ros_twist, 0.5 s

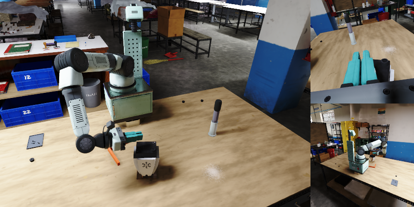R 437 -72 215, 0 99 -14, 100 0 0, 6. Camera 1102 -277 797, -79 33 -52, 38 93 1

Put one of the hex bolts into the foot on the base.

twist: {linear: {x: 0.012, y: 0.023, z: -0.019}, angular: {x: 0.04, y: 0.00, z: 0.00}}
gripper: {position: 0.005}
